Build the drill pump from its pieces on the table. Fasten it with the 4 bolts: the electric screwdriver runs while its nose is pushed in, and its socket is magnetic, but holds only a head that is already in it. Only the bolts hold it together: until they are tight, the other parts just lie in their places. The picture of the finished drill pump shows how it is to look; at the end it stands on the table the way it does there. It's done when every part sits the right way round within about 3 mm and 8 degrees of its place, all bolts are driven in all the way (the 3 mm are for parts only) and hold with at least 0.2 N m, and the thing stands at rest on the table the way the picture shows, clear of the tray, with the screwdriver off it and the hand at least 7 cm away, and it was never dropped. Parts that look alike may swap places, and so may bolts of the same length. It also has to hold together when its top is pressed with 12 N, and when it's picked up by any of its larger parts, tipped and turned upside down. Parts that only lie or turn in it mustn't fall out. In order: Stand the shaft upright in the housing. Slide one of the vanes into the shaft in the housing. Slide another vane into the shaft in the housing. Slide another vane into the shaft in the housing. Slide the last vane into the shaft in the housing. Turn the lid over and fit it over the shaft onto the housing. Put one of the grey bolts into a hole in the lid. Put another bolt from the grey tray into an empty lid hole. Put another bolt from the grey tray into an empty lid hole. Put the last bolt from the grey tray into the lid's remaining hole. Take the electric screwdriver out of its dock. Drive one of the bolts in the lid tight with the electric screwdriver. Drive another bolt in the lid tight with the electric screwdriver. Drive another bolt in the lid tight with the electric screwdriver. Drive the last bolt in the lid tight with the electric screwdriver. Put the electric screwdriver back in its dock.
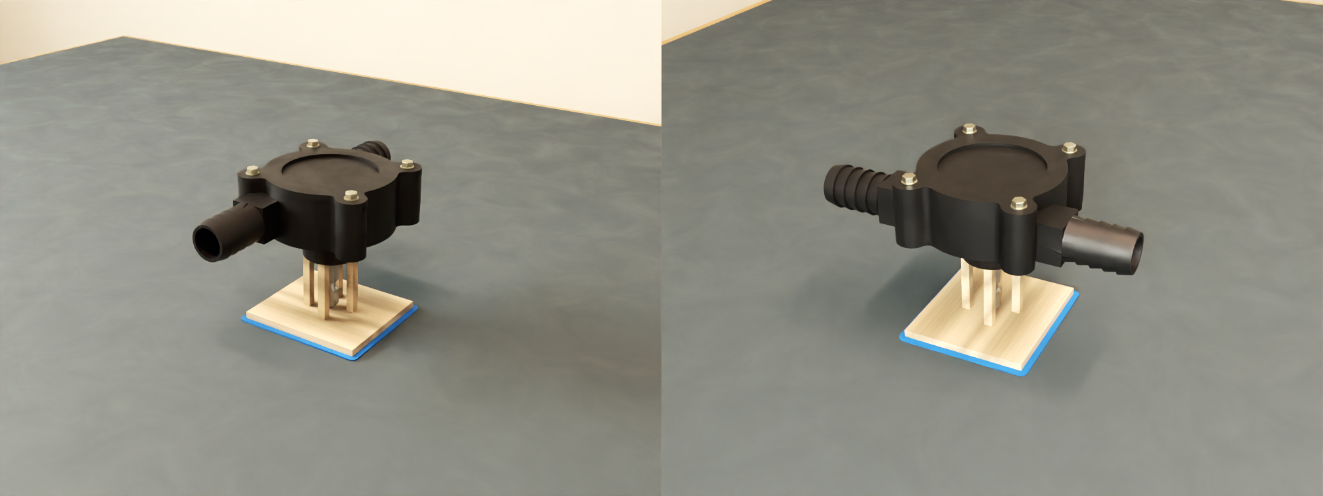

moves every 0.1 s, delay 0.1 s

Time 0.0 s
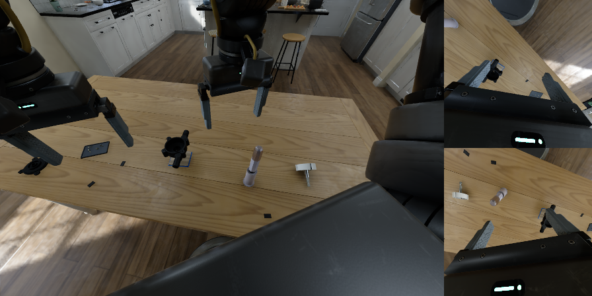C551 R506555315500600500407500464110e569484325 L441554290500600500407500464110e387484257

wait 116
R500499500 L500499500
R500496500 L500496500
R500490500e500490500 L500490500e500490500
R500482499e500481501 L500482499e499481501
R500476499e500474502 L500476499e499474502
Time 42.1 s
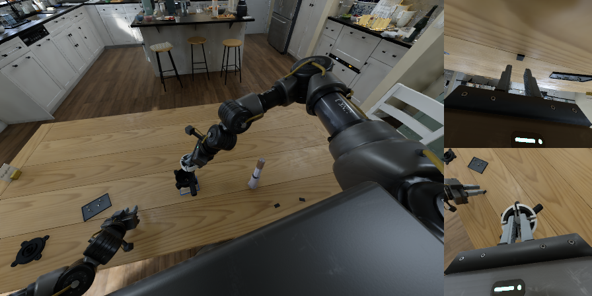C551 R461627333437576513519499598012e556552352 L398673299480566572404500473026e360604215

R483513496
R491516498
R497523498501500500500
R500526499e499521498
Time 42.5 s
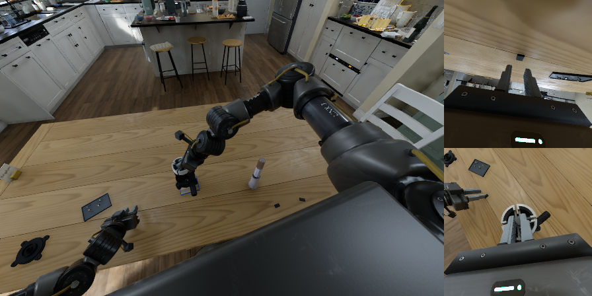C551 R455631331436576513519499598012e551556352 L398672299480567572404500473026e360603215

R501527499
R501524500
R501519500
R501512500
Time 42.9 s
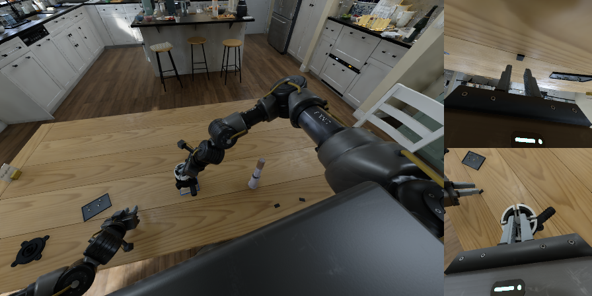C551 R455641331436576514519498598012e551564351 L398672299480567572404500473026e360603215

R501507500
R500503499
hold
hold
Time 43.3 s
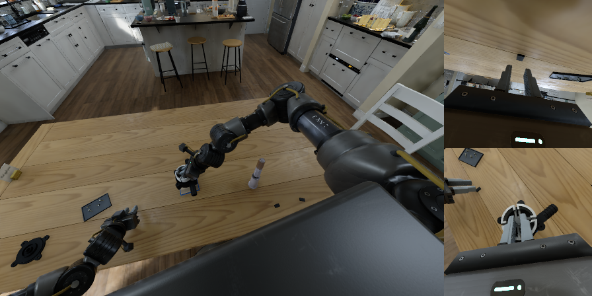C551 R455645331436576514519498598012e552568350 L398672299480567572404500473026e359603215

hold
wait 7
R500501500
R500502500
R500503500
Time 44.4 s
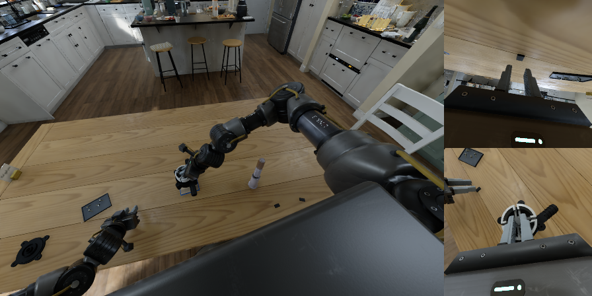C551 R455645331436576514519498598012e552568350 L398672299480567572404500473026e360603215

R501503500501500501500
R501504500
R501505500
R500505500
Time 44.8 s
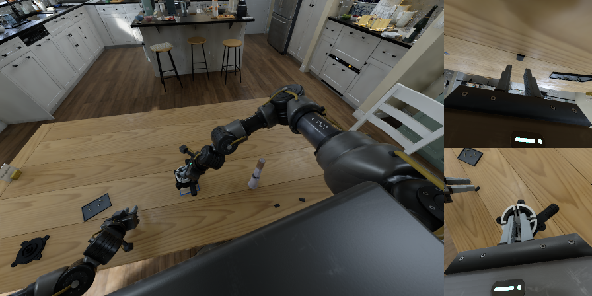C551 R455647331436575514519498598012e552570350 L398672299480567572404500473026e359603215

R500505500
R500504500
R500504500
R500505500
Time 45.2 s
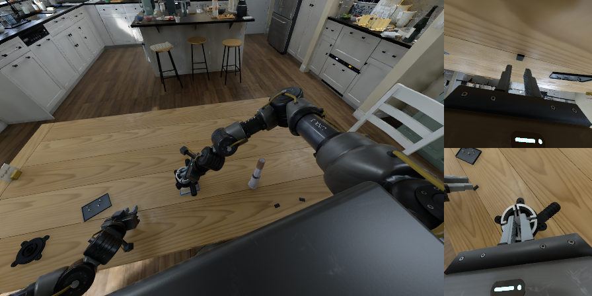C551 R455649331436575514519498598012e552571349 L398672299480567572404500473026e360603215

R500505499
R500505499
R500505500
R500505501
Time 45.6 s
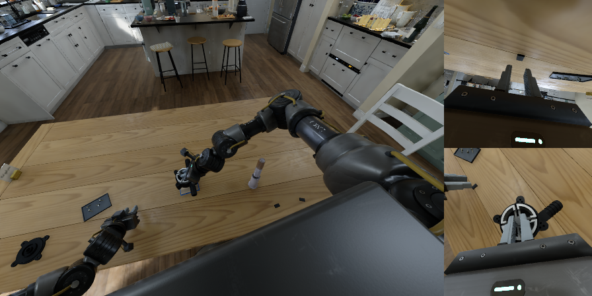C551 R455652331436575514519498598012e552573349 L398672299480567572404500473026e360603215

R500506500
R500504500
R500503500
R500502500
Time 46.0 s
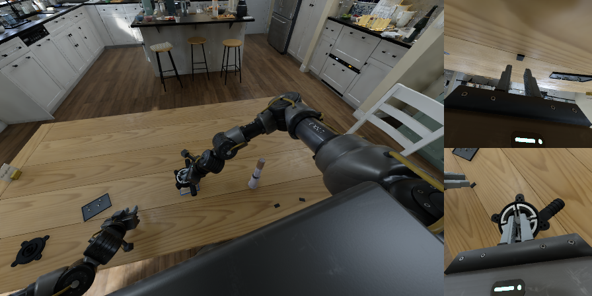C551 R455654331436575514519498598012e552575348 L398672299480567572404500473026e359603215

R500502500
R500502500
R500502501
R500499500
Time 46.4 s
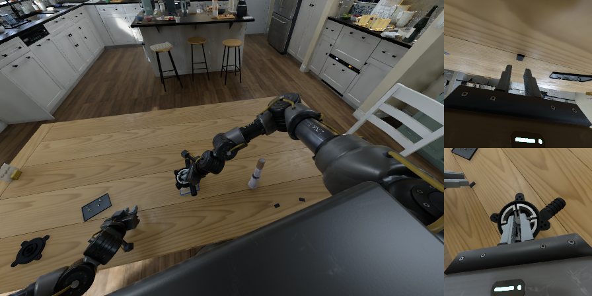C551 R455654331436575514519498598012e552576348 L398672299480566572404500473026e359603215

hold
hold
hold
hold
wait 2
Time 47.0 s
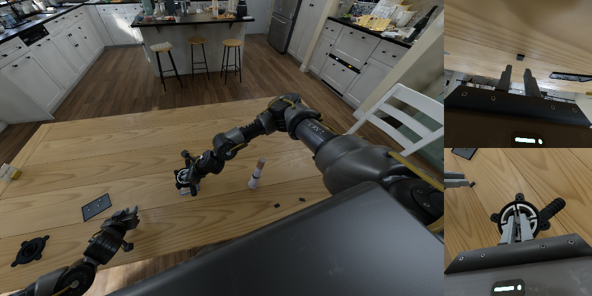C551 R455654331436575514519498598012e552576348 L398672299480566572404500473026e359603215

R500500500500500500514
R500500500500500500508
hold
hold
hold
